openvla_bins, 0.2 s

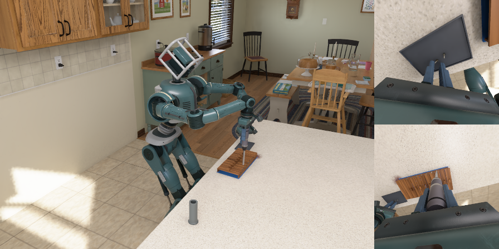R 322 70 1757, 0 92 39, -54 33 -77, 32. L 384 119 2177, -7 84 54, -94 13 -33, 13. Base. Camera 985, 0 -92 -39

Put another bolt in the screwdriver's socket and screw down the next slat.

128 128 128 128 128 128 0 128 121 128 107 145 127 22 128 128 128
